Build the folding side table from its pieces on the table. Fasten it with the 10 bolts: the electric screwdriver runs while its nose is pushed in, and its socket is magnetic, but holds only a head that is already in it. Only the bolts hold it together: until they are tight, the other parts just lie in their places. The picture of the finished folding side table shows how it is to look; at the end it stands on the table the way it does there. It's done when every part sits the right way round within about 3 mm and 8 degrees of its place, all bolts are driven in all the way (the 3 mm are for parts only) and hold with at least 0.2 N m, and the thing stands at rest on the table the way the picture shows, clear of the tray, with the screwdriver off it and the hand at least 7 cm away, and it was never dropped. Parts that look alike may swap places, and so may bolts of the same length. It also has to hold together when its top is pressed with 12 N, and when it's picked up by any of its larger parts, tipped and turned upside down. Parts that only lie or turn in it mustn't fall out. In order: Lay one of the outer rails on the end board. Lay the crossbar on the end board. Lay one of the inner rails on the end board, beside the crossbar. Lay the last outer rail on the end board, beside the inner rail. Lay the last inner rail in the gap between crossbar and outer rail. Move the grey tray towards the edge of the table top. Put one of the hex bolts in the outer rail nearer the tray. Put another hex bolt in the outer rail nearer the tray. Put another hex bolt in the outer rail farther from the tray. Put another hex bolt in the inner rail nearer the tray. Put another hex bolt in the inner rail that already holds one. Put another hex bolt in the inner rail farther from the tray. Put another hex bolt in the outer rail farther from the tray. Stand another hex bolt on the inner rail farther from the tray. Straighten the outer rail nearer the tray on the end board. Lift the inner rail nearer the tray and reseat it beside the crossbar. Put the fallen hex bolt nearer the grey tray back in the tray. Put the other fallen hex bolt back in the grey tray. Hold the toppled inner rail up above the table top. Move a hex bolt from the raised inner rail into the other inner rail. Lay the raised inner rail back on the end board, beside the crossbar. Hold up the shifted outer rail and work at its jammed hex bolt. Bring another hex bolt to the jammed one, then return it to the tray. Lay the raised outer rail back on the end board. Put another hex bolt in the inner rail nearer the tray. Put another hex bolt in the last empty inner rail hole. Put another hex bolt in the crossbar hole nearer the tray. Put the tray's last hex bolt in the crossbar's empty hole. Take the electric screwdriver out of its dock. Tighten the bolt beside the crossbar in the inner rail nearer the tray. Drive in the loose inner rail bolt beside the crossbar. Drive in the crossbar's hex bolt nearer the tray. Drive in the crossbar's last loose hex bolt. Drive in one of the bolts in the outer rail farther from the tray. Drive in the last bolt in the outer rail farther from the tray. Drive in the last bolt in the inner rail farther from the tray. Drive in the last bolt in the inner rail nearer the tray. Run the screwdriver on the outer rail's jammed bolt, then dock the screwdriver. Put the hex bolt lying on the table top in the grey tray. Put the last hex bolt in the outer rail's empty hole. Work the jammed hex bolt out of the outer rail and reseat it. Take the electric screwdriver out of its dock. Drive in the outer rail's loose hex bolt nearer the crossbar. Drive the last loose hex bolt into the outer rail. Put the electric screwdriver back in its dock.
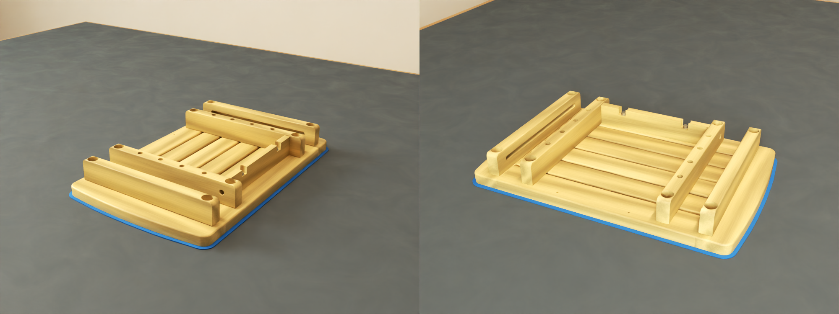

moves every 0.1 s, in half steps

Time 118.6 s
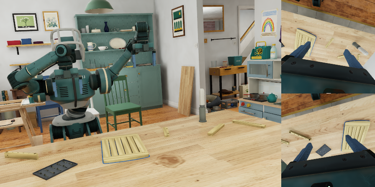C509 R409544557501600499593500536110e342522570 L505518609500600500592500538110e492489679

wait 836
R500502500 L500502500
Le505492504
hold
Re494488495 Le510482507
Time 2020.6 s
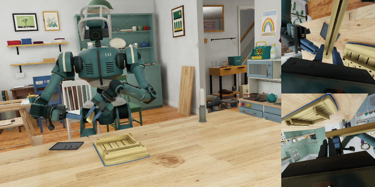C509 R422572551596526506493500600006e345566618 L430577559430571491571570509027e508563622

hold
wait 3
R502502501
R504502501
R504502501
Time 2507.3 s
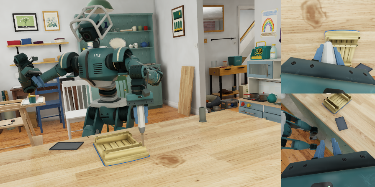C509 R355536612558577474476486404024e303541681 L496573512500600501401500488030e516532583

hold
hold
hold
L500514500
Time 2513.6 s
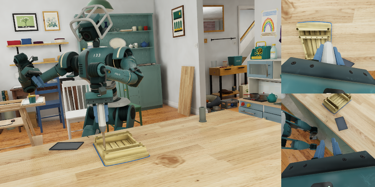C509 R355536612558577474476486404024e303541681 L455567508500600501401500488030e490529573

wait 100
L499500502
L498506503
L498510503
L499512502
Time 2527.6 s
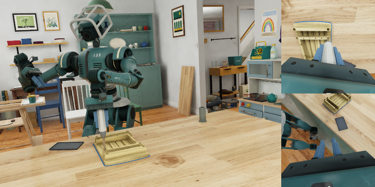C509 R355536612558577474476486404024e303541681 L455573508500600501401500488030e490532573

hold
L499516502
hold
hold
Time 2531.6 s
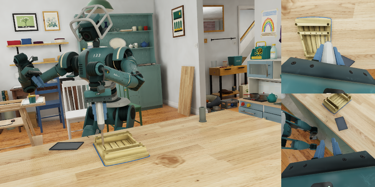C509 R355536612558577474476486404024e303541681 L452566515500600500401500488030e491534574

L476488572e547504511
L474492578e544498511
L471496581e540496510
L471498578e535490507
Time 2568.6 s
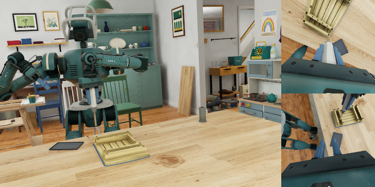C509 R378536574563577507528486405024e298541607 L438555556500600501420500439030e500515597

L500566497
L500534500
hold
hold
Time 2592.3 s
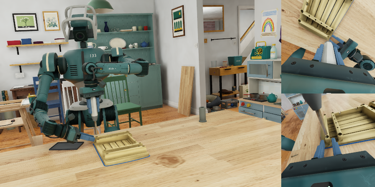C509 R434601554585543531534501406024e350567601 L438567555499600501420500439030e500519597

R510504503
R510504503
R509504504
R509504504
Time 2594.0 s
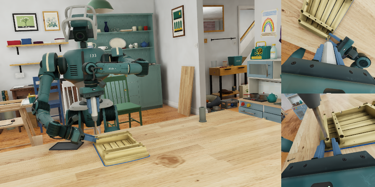C509 R438604555585543531534501406024e353568601 L438567555499600501420500439030e500519597

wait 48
R500500500500500500476
hold
hold
hold
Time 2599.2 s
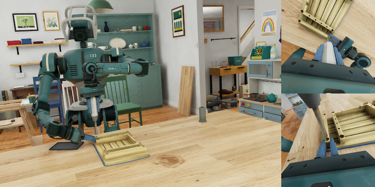C509 R438604555585543531534501406013e353568601 L438567555499600500420500439030e500519597

hold
hold
hold
hold
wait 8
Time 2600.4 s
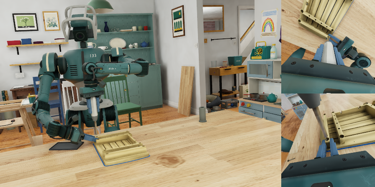C509 R438604555585543531534502406013e353568601 L438567555499600500420500439030e500519597

hold
hold
hold
hold
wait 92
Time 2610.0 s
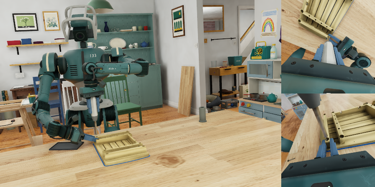C509 R438603555585543531534501406013e353568601 L438567555499600500420500439030e500519597

hold
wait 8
L500500500
L498502499
L497504500
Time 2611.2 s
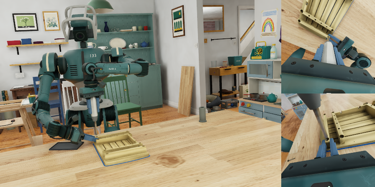C509 R438603555585543531534501406013e353568601 L438567555499600500420500439030e500520597

L497506500
L498506499
L500504500
L500502500
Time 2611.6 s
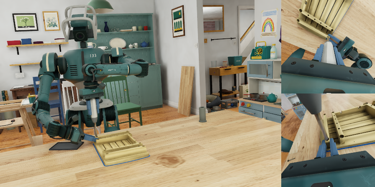C509 R438603555585543531534502406013e353568601 L437569555499600501420500440030e500520597

L500502500
L500502500
L500502500
hold
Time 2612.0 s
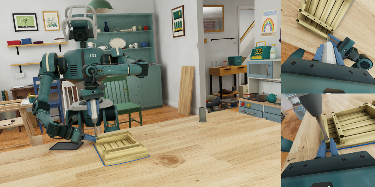C509 R438604555585543531534501406013e353568601 L437570555499600500420500440030e500521597

L500500500
R500500500 L500498500
hold
hold
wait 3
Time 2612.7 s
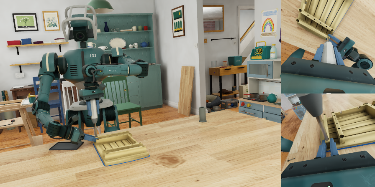C509 R438604555585543531534501406013e353568601 L437570555499600501420500439030e500521597

hold
hold
hold
hold
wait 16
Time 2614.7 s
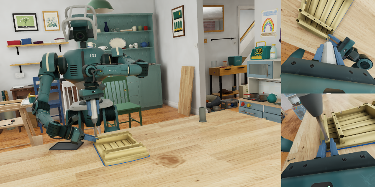C509 R438604555585543531534501406013e353568601 L437570555499600500420500439030e500521597

hold
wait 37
L500500500
L499500502
hold
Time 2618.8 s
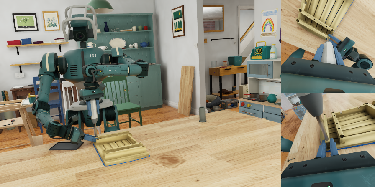C509 R438604555585543531534501406013e353568601 L437570555499600500420500439030e500521597

L499500502
L500500503
L499502504
hold
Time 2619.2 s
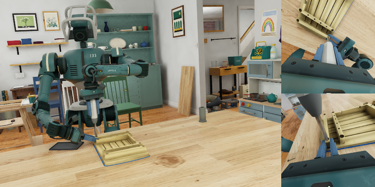C509 R438604555585543531534501406013e353568601 L437570556500600500420500439030e500521597

L498502503
hold
hold
hold
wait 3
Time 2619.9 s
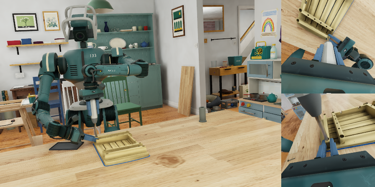C509 R438604556585543531534501406013e353568601 L437570556500600499420500439030e500521597

hold
hold
hold
hold
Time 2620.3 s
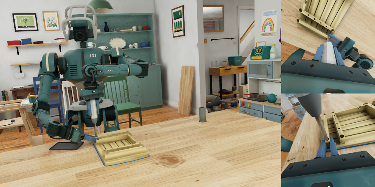C509 R438604556585543531534501406013e353568601 L437570556500600500420500439030e500521597

hold
hold
hold
hold
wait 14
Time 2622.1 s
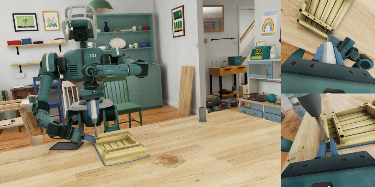C509 R438604556585543531534501406013e353568601 L437570556500600500420500439030e500521597

hold
hold
hold
hold
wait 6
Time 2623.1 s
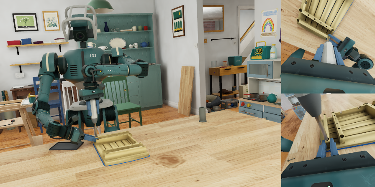C509 R438604556585543531534501406013e353568601 L437570556500600500420500439030e500521597

hold
hold
hold
hold
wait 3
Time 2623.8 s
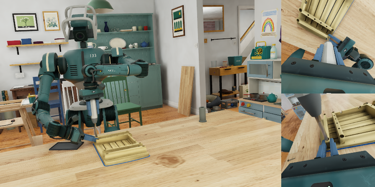C509 R438604556585543531534501406013e353568601 L437570556500600500420500439030e500521597

hold
hold
hold
hold
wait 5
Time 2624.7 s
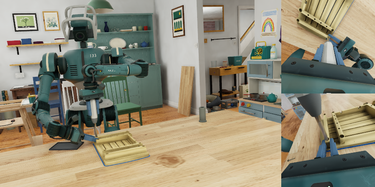C509 R438604556585543531534501406013e353568601 L437570556500600500420500439030e500521597

hold
hold
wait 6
L499504502
L499506502
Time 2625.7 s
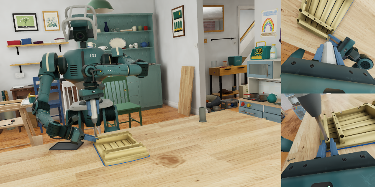C509 R438604556585543531534501406013e353568601 L437570556500600500420500439030e500521597

hold
L499506502
L499508502
L499508502
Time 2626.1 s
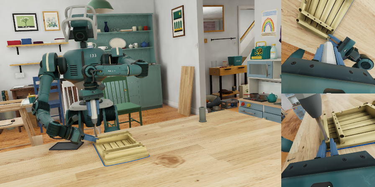C509 R438604556585543531534501406013e353568601 L437570556500600499420500439030e500521597

L499508502
hold
L500510503
L499508502
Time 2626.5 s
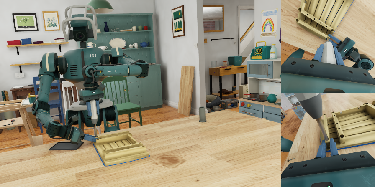C509 R438604556585543531534501406013e353568601 L437571556500600499421499439030e500521597

hold
hold
L500508503
hold
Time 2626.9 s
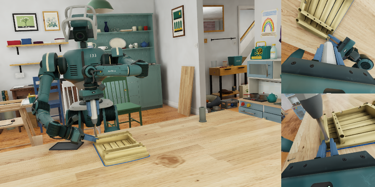C509 R438604556585543531534501406013e353568601 L437571556500600499420499439030e500521597

hold
hold
hold
hold
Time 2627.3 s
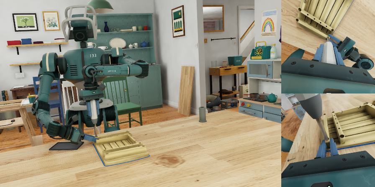C509 R438604556585543531534501406013e353568601 L437571556500600499420499439030e500521597

hold
hold
hold
hold
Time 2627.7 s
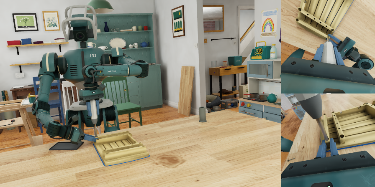C509 R438604556585543531534501406013e353568601 L437571556500600500420499439030e500521597

hold
hold
hold
hold
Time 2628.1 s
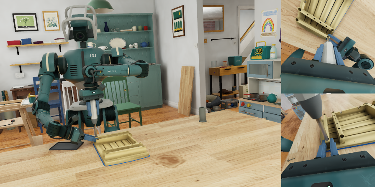C509 R438604556585543531534501406013e353568601 L437571556499600499420499439030e500522597

hold
hold
hold
hold
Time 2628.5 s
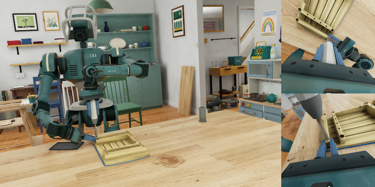C509 R438604556585543531534501406013e353568601 L437571556499600500420499439030e500522597

hold
hold
hold
hold
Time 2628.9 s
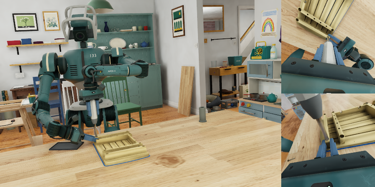C509 R438604556585543531534501406013e353568601 L437571556500600500420499440030e500521597

hold
hold
hold
hold
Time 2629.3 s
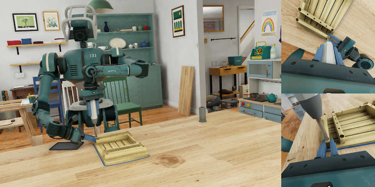C509 R438604556585543531534501406013e353568601 L437571556500600500420499439030e500522597

hold
hold
hold
hold
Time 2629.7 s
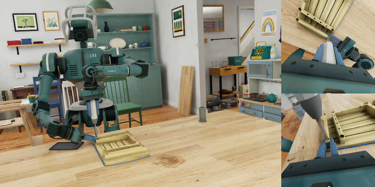C509 R438604556585543531534501406013e353568601 L437571556499600500420499440030e500522597

hold
hold
hold
hold
